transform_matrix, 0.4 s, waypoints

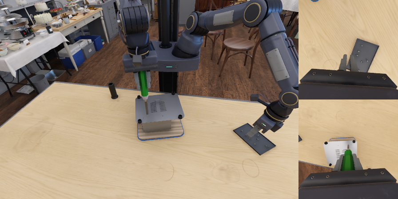R 560 29 316, 1 0 -100, 36 -93 0, 27. L 515 472 78, -1 -27 -96, -80 58 -15, 9. Camera 1000 199 657, -71 -25 -66, -26 96 -8
right matrix: 0.934 0.358 0.005 0.560 0.358 -0.934 0.002 0.029 0.005 0.000 -1.000 0.316; gripper: 0.027
left matrix: -0.600 -0.800 -0.011 0.515 -0.769 0.581 -0.267 0.472 0.220 -0.152 -0.964 0.078; gripper: 0.009

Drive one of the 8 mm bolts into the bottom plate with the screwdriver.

right matrix: 0.934 0.358 0.006 0.566 0.358 -0.934 -0.001 0.009 0.005 0.003 -1.000 0.317; gripper: 0.000
left matrix: -0.714 -0.700 0.000 0.525 -0.700 0.714 -0.013 0.517 0.009 -0.009 -1.000 0.051
